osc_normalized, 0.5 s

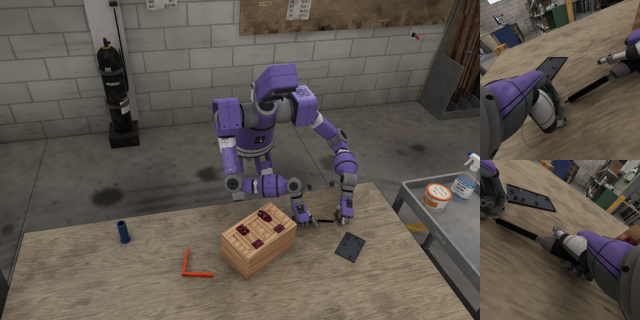R 461 106 -10, 1 8 -100, 100 -2 1, 0, tips 65 96 78, 21 30 72, 6 27 61, -11 24 58. L 478 281 -5, 0 -28 -96, -100 8 -2, 3, tips 18 -34 105, 18 -60 108, 6 -44 74, -10 -40 66. Base. Camera 1486 -541 1386, -73 22 -64, 26 96 3

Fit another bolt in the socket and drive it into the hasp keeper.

[-0.004, -0.056, 0.074, -0.021, 0.008, 0.043, 1.00, 0.000, 0.000, 0.000, 0.000, 0.000, 0.000, 0.000, 0.000, 0.000, 0.000, 0.000, 0.000, 0.016, 0.010, 0.062, 0.005, -0.007, -0.024, 0.83, 0.003, 0.014, 0.005, -0.008, -0.026, -0.002, 0.000, 0.000, 0.000, 0.000, 0.000, 0.000, 0.000, 0.000, 0.000]
